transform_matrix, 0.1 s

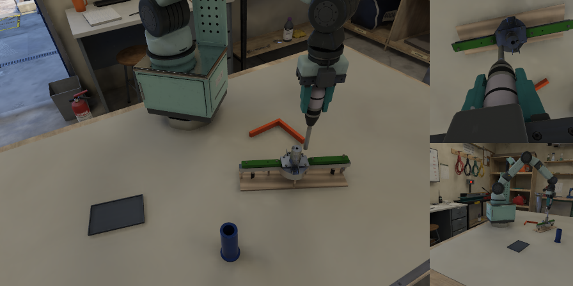R 194 438 251, 0 0 -100, 32 -95 0, 37. Camera 799 422 670, -68 -28 -68, -32 94 -7
matrix: 0.948 0.319 0.002 0.194 0.319 -0.948 0.003 0.438 0.003 -0.002 -1.000 0.251; gripper: 0.037

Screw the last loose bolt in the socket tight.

matrix: 0.948 0.319 0.002 0.194 0.319 -0.948 0.004 0.437 0.004 -0.003 -1.000 0.248; gripper: 0.027
